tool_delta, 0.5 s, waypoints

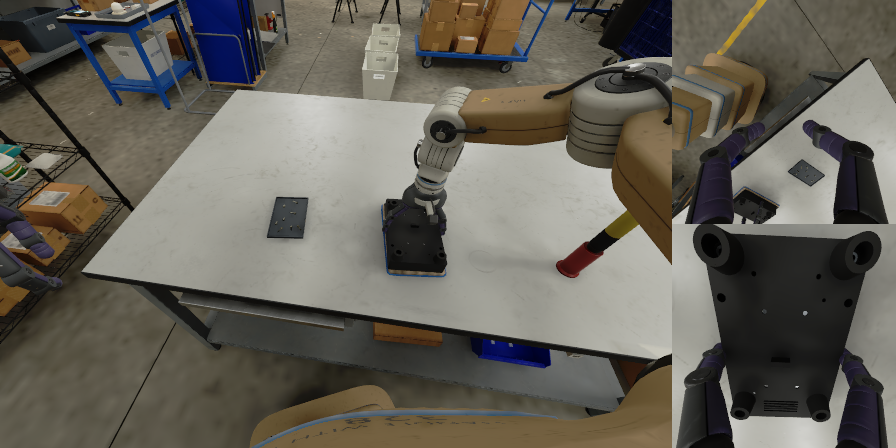R 195 538 431, 0 100 0, -100 0 7, 124, tips 0 -73 147, 0 68 147. L -370 301 182, 0 100 0, -65 0 76, 44, tips 0 30 146, 0 -30 146. Base. Head -15 50. Camera 578, 0 77 64, 100 0 0

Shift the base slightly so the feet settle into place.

R502498500500500497480t500518504i500473503 L500500500t500501500i500500500 B500500500 E501500
